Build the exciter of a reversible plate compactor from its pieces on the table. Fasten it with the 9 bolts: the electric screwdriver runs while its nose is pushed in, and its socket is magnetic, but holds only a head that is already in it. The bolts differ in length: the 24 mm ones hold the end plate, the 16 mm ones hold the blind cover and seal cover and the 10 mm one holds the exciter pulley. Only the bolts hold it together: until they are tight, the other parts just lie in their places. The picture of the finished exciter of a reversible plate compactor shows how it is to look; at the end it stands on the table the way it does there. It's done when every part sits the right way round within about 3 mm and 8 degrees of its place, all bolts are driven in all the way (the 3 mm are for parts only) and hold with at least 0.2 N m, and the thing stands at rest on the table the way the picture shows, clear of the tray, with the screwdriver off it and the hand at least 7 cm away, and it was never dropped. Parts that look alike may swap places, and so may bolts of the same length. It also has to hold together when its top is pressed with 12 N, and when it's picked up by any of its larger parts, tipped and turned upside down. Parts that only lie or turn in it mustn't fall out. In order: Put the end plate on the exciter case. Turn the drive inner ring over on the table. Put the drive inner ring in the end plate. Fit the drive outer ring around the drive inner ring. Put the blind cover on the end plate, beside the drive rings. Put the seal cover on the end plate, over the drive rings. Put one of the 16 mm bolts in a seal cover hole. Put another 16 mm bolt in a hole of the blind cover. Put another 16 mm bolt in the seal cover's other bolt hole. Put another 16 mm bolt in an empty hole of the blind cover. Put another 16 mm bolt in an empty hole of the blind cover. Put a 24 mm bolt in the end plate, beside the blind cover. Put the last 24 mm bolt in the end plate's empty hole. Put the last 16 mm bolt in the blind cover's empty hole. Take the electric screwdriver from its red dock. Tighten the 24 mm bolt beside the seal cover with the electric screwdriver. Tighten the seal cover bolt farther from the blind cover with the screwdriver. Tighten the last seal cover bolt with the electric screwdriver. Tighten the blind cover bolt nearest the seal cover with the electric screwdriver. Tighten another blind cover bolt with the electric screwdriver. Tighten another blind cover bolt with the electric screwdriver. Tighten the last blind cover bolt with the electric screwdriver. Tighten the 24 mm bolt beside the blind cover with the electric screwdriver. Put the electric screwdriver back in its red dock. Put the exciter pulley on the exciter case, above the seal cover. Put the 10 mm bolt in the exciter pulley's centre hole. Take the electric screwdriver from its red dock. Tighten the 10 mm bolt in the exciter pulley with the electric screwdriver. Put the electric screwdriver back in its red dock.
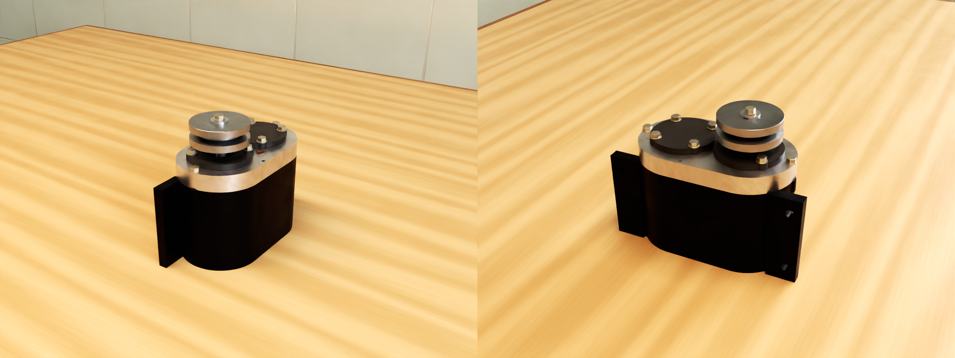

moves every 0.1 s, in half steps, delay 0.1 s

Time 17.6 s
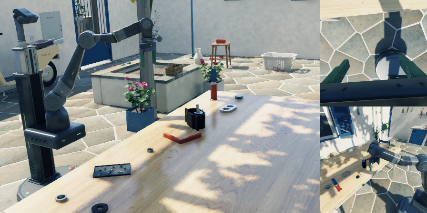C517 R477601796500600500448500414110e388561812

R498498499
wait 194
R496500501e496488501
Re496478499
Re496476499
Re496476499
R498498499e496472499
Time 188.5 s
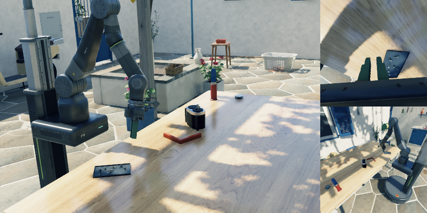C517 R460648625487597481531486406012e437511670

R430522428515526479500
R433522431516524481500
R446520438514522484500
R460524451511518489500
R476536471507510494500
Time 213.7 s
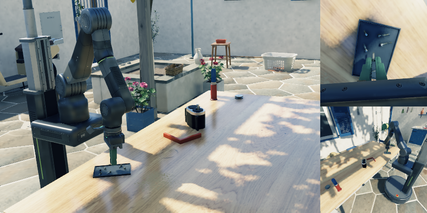C517 R444659599495600499461499592008e430520644

R554460568519480485500
R561464579520478482500
R564468582521476480500
R566470581521476478500
R564472582519478478500
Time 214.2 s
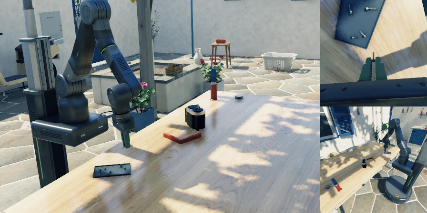C517 R457650615507599514445492583008e430515653

R562470582518478476500
R562472582518476476500
R564474582519476478500
R564476580519476480500
R561476579519476480500
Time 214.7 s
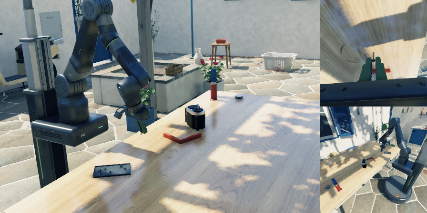C517 R475643637521592533427492568008e432512661

R561478579520478482500
R563478578522478482500
R563480578522476483500
R563480578522476483500
R563482578523478485500
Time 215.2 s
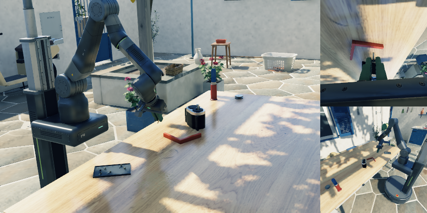C517 R492637658526580554413495549008e438514665

R563484578523478487500
R565486578525476487500
R565486578525476487500
R565488578528478488500
R563488578528478488500
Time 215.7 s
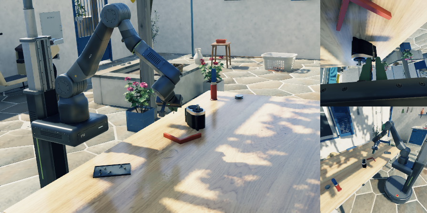C517 R510633679520563575404498528008e450521668

R562490576530480488500
R562490574530480488500
R559490571529482486500
R556488569529484486500
R547494558524488489500
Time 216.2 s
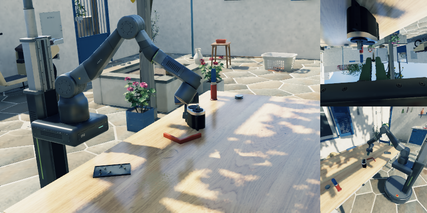C517 R529630701509537592400506507008e468538673

R534508542518492491500
R521526523513496494500
R509542510
R501544502
R498534499
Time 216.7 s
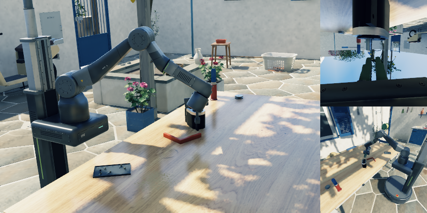C517 R536635709505525597401510502008e475548674

R498520499499500498500
hold
hold
hold
hold
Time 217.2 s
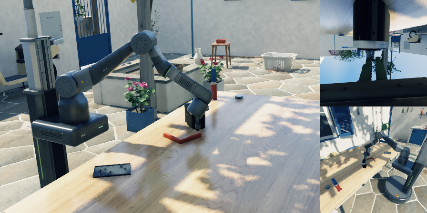C517 R536640709505525597401511503008e477552673

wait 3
R498500499
R498502499502500499500
R498504501
R500506500
hold
hold
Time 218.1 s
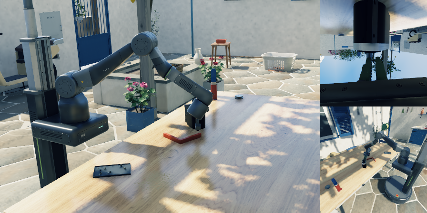C517 R536641709505524597401511503008e477553673

hold
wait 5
R498502501
R498506501
hold
R496502501500500500515
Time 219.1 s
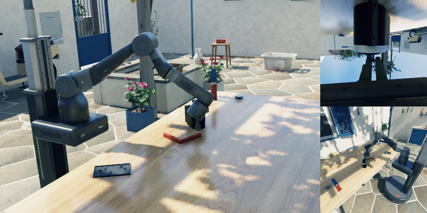C517 R537642709505524597401511503008e478554673

R496500501500500500505
hold
hold
hold
hold
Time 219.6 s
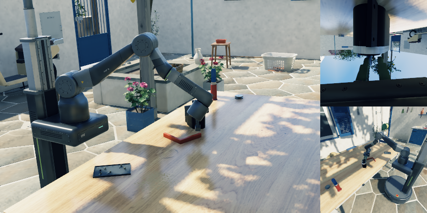C517 R536642709505524597401511503013e478554673

hold
hold
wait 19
R498488501
R498472501
R495458495
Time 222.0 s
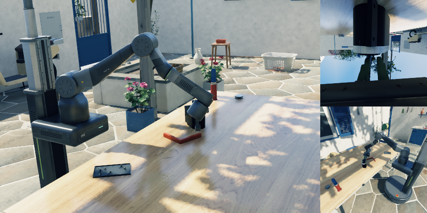C517 R536641709505524597401511503013e477552673

R488450487496502501500
R476456471488506503500
R463468456483508505500
R448484440479510506500
R439498428473512507500
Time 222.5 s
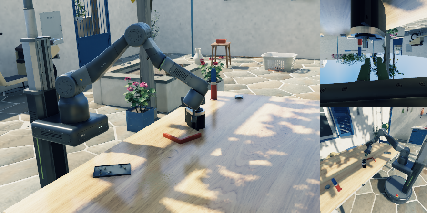C517 R532631703508531595401509506013e470541672

R433506423471514508500
R432510419469516507500
R433512417471518506500
R434510419471518506500
R435510421471518506500
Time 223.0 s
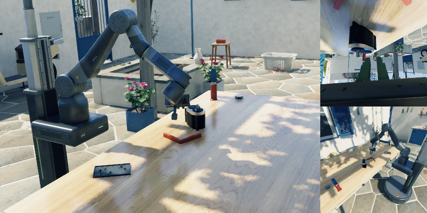C517 R515633682519555581402506518013e455526667

R437510422473518507500
R437512422473518507500
R435514422474518509500
R433514423476518511500
R433514421476518511500
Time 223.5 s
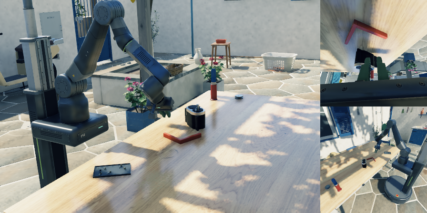C517 R497636661527575561406506534013e441516664

R433514421477518513500
R435516422479518514500
R435516422479518514500
R433518421478516517500
R431520424478516518500
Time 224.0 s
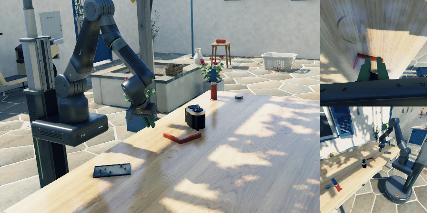C517 R480640639526588540413503548013e432512660

R436522424480518518500
R438524424481518520500
R435526422481516522500
R435526422479516520500
R435524422479518520500
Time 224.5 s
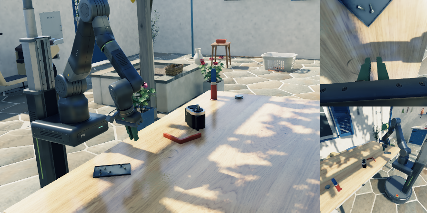C517 R462647618514597521421499561013e428513654

R436524424479518520500
R436526424478518518500
R442528431480516516500
R451528443483514513500
R467536461488508510500
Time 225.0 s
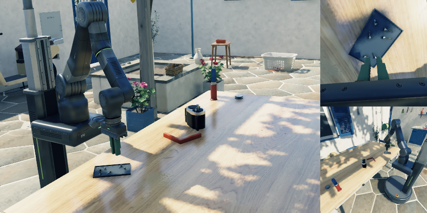C517 R445654598499600501432499573013e427518645

R485546481493504506500
R494546493497502503500
R498534501
R499518502
hold
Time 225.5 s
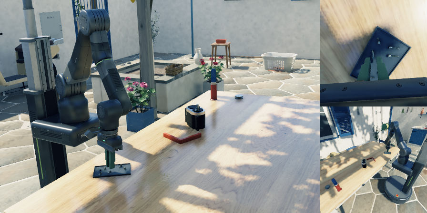C517 R440664592494600496435499576013e431525638

R501500502
hold
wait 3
R499502502500502500500
R501510502498504501500
R502514501498506501500
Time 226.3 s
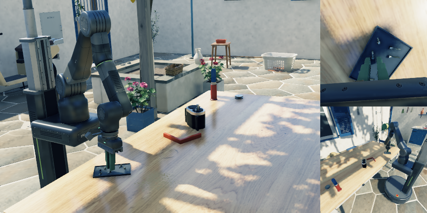C517 R440666592494600496436500577013e431526637

R502514501
R500510500
hold
R499500502
hold
hold
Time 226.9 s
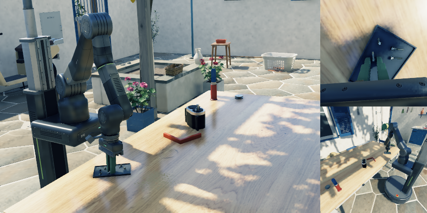C517 R440669592494600495438500578013e433528636

hold
R501498502500500500487
hold
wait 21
R501484502
R501466502
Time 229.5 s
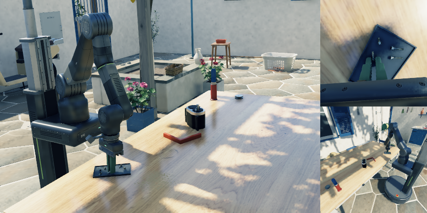C517 R441669592494600496438500578008e433528636

R507452509501498496500
R512450522502498493500
R526452543505498488500
R538460562508496483500
R550466575509494479500
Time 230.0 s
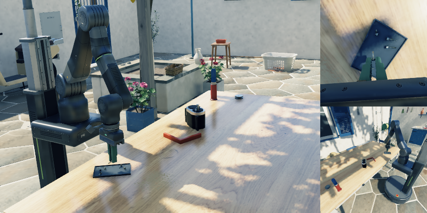C517 R444658597499600497437502578008e429520644

R558468582510494476500
R560470583510494476500
R560472583510492475500
R559470585510492475500
R557468586510494475500
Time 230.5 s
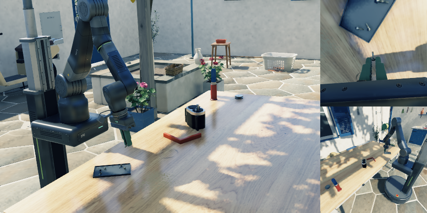C517 R459649618520598505434509574008e427511657

R557470586510494475500
R557474586510494476500
R559474585513492478500
R557474588515492479500
R555476588516492481500
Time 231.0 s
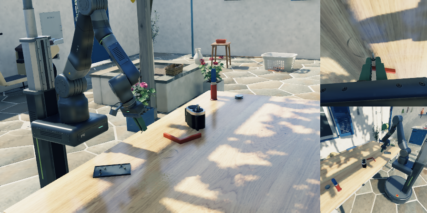C517 R475642641539591515432518571008e425506668

R555478587516492481500
R557480586518492483500
R559480585520490482500
R559480585522490483500
R558480584523490485500
